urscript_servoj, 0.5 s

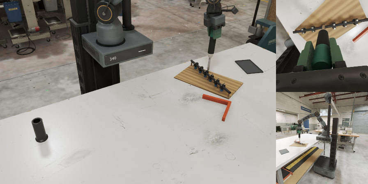R joints -45 31 91 7 49 139, 423 383 245, 4 18 -98, 99 -16 1, 30. Torso joints 525. Base. Camera 1267 -544 732, -71 42 -57, 51 86 -1
servoj([-0.7796, 0.5483, 1.5805, 0.1198, 0.8586, 2.4319])
rq_move(172)
set_torso([0.525])
set_base([0.000, 0.000, 0.0000])

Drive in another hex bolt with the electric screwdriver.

servoj([-0.7799, 0.5535, 1.5752, 0.1282, 0.8729, 2.4292])
rq_move(255)
